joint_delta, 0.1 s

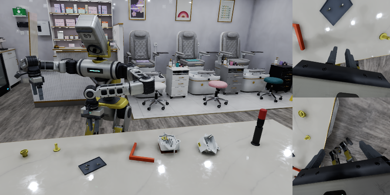R joints 94 68 -77 124 -79 103 87, 344 -265 252, 0 0 -100, -49 -87 1, 110. L joints 86 43 -92 107 -93 86 -115, 423 159 135, -1 0 -100, 2 -100 0, 26. Torso joints 386. Base. Camera 1206 675 645, -90 -26 -34, -28 96 1

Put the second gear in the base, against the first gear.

R500500500500501500499500 L493403487399492485538500 B500500500
